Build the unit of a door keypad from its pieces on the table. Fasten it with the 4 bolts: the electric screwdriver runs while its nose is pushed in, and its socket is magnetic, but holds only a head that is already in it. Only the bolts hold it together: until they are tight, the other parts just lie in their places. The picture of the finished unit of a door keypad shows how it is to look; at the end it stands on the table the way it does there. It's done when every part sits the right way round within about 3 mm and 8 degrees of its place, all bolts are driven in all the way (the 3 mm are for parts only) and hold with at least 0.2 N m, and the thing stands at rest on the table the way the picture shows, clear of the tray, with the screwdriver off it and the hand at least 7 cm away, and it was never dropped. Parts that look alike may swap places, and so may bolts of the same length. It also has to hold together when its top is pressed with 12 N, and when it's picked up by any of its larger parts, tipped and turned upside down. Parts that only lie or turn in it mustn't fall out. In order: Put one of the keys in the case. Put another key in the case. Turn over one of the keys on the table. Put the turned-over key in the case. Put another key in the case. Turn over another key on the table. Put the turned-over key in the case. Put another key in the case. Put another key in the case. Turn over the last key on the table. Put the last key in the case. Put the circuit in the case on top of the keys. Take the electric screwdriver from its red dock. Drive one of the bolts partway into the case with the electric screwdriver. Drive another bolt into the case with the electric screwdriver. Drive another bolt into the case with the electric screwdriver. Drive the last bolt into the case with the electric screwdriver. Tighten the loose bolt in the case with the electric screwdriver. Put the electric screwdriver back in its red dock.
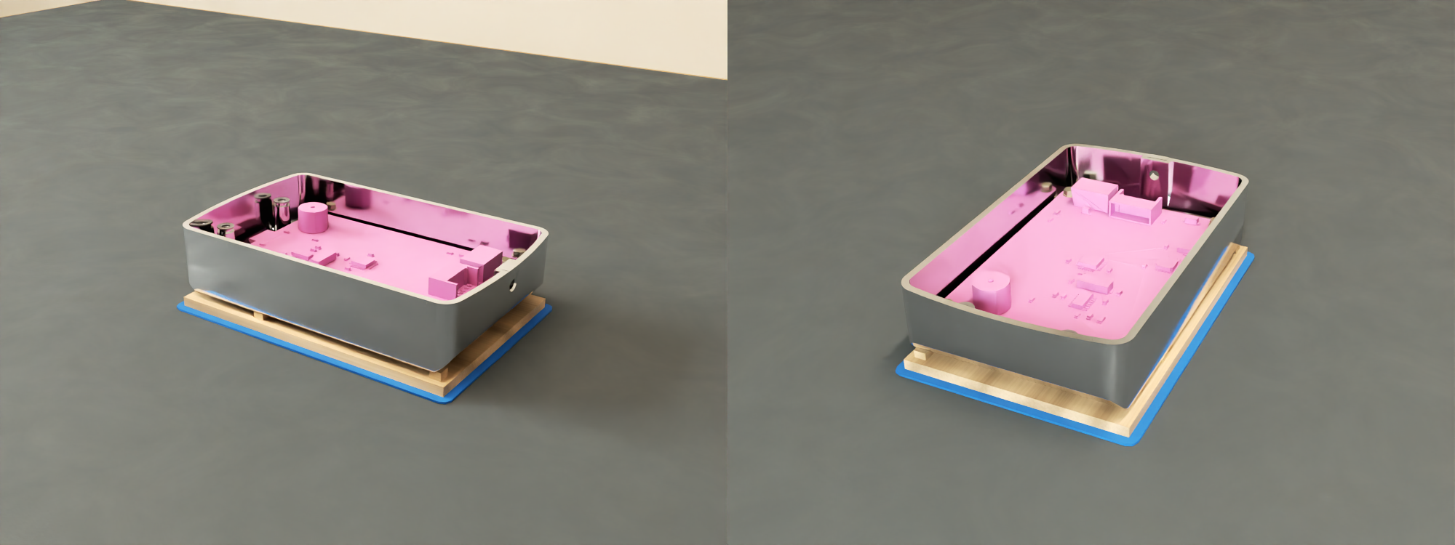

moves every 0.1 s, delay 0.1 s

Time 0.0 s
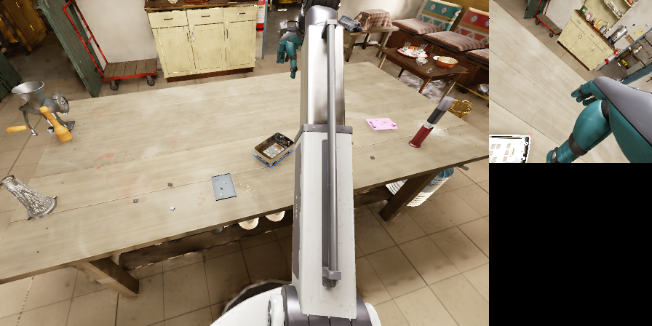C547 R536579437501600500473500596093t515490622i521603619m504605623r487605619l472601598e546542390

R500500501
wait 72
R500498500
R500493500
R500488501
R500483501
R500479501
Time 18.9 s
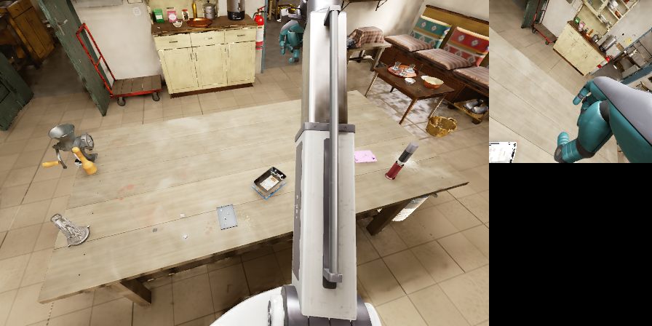C547 R534575438501600500473500596029t515514608i516581609m506536587r491532579l482532570e544539392

Ri500499499
Rt501505499i501496499m500500499r500499498l501500500
Rt501511497i502489496m500498496r500499496l501499497
Rt502516496i503484494m500498496l501499496
Rt500497500i499503501m500501501r500500501l500501502
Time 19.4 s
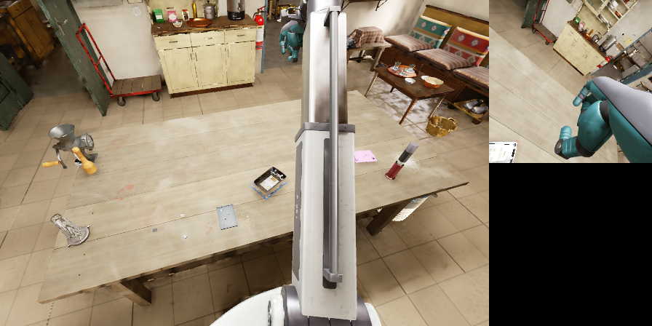C547 R534575438501600500473500596012t517526605i518571603m506535584r491531577l482531568e544539392

Rm500501503l500501502
Rt499490502m500501503
Rl500500502
hold
R499501501t500502499i500497500
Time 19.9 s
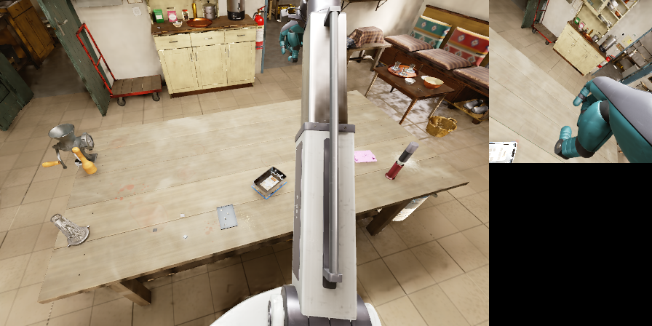C547 R534575438501600500473500596021t516520606i516576605m507536587r491531579l482532570e544539392

R498502500t501504498i501495500r500500499
R494506498500499500500t501504499i501495500
R487514494500498500500t501504499i501495500
R479523490500497500500t500503500i500498500
R472530486500496500500t500504499i500496498m500500499r500500498l500500499
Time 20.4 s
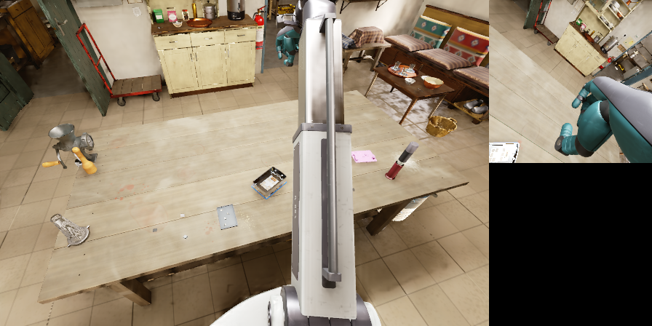C547 R530580436501600500471500596013t517525604i518570605m507536587r491531579l482532570e542542390

R468534484500495500500t501511497i502488495m500499496r500499496l501500497
R466536484500495500500t502518493i504481490m500498496r500499496l502499496
R466536484500495500500t502517493i503484492m500498496r500499496l502499496
R465536484499495500500t499492503i497510505m500502503r500501502l500501502
R465536484499495501500i497515508l499502504
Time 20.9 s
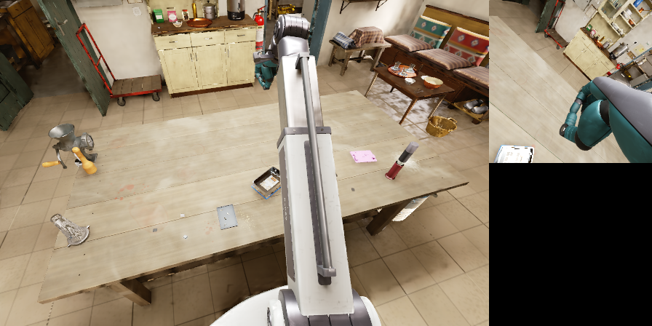C547 R513598427501600500463500593000t519541599i520553597m507534582r492530575l483531566e529558382

R465536484500495501500m500501503
R465536483500495501500m500500502
R465537484500495500500l500500501
R466537484500495500500
R467537484500495500500l500500501
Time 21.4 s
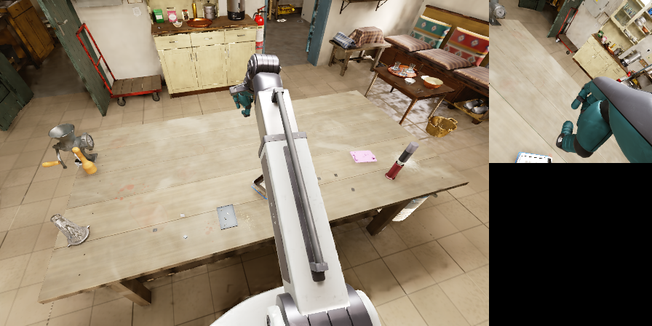C547 R495617419501600500454500589009t517528604i518568605m507536587r491532578l482532570e516575374

R468536484499495501500
R468536484499495501500
R467536484500495500500
R466536483500495500500
R465536483500495501500
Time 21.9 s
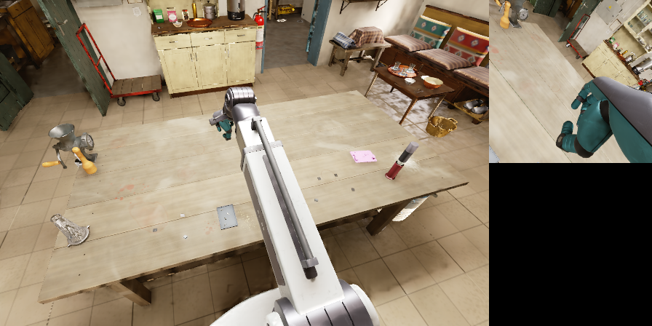C547 R475638409502600500446501584009t517528604i518568605m507536587r491532578l482532570e501594365

R465536484500495501500
R465537484500495501500
R466537484500495501500
R466536484500495500500
R466536484500495500500
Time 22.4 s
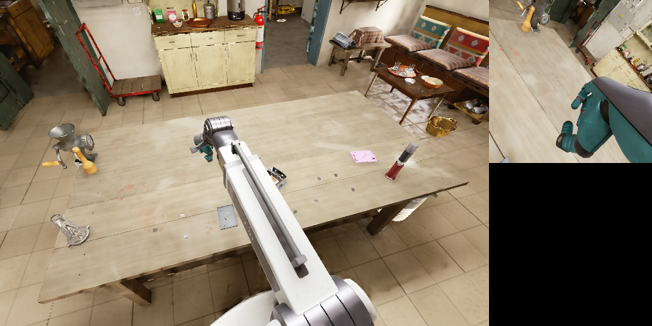C547 R458656401501600500439500579009t517528604i518568605m507536587r491532578l482532570e491607359

R466536484500495501500
R467536483500495501500
R467535483500495501500
R467535484500495501500
R467535484500495501500
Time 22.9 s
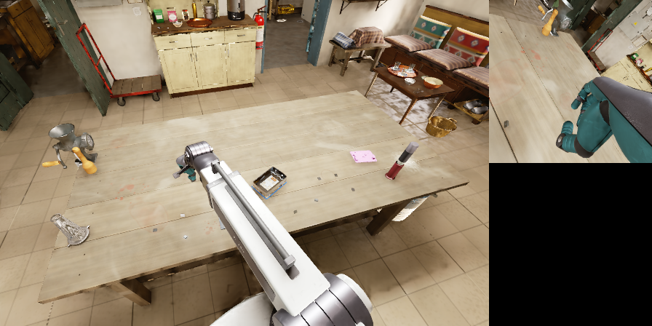C547 R438677391501600501431500573009t517528604i518568605m507536587r491532578l482532570e475625352

R466535483499495500500
R465535483499495500500
R465535485500495501500
R466536485500495501500
R466536485500495501500
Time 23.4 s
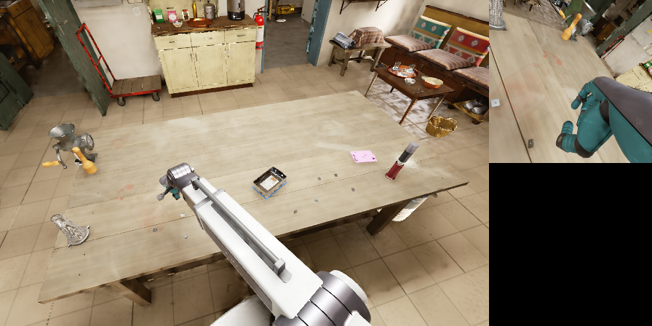C547 R420696382501600500425501566009t517528604i518568605m507536587r491532578l482532570e460641348

R467536485500495501500
R468536484500495501500
R469536484500496500500
R470534486500496500500
R473528489500496501500
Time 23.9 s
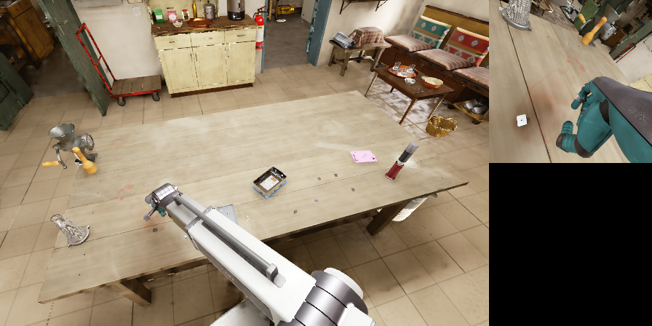C547 R404713374501600501420501560009t517528604i518568605m507536587r491532578l482532570e449654344

R481520492499497501500
R489512495
R496505498
hold
hold
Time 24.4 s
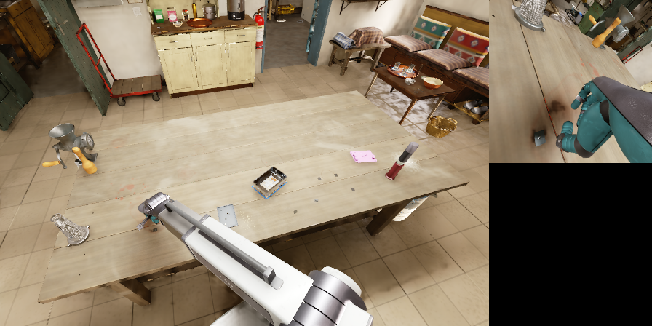C547 R397721370501600500418501558009t517528604i518568605m507536587r491532578l482532570e441662342

R500500502500499500500
hold
hold
R501499500
hold
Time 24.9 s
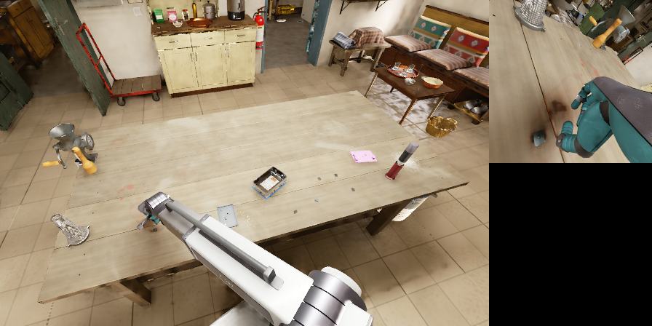C547 R397721370501600500418501557009t517528604i518568605m507536587r491532578l482532570e441662343

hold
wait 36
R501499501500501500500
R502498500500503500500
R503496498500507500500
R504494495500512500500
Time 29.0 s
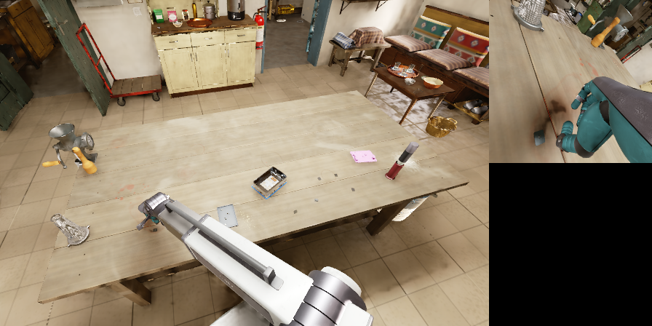C547 R397721370501600500420501559009t517528604i518568605m507536587r491532578l482532570e441662342

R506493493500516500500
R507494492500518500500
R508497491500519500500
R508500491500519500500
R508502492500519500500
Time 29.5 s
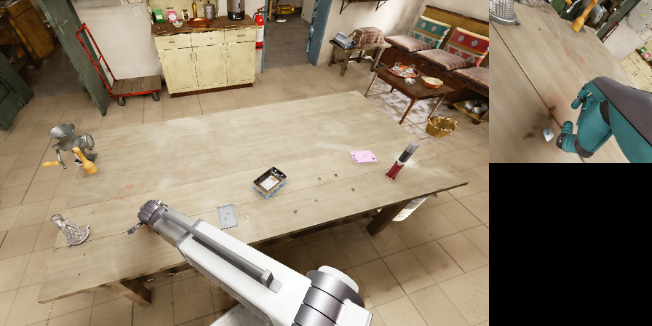C547 R400718366500600500441500581009t517528604i518568605m507536587r491532578l482532570e440660333

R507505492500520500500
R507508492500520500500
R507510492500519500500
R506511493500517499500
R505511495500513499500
